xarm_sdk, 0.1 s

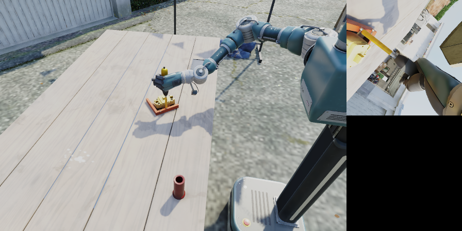R 696 -176 932, 93 -35 -7, 34 93 -10, 0, tips 10 51 119, 19 38 118, 6 39 72, -10 40 71, -23 38 69. Base. Camera 422 677 1538, 15 -71 -69, -98 -20 -1
arm.set_servo_cartesian([695.8, -176.4, 931.9, -123.0, 83.1, -143.4])
arm.set_gripper_position(0)
arm.move_thumb(9.5, 50.6, 119.3)
arm.move_index(19.4, 37.9, 117.9)
arm.move_middle(6.1, 39.3, 72.3)
arm.move_ring(-10.1, 39.9, 71.1)
arm.move_little(-22.7, 37.9, 68.5)
base.move(0.0, 0.0, 0.0)

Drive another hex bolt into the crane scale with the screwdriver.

arm.set_servo_cartesian([695.7, -175.9, 932.0, -125.5, 82.9, -145.9])
arm.set_gripper_position(2)
arm.move_thumb(18.3, 72.4, 108.2)
arm.move_index(21.4, 26.9, 109.6)
arm.move_middle(6.7, 39.6, 68.7)
arm.move_ring(-10.4, 40.1, 66.8)
arm.move_little(-20.9, 39.2, 59.7)
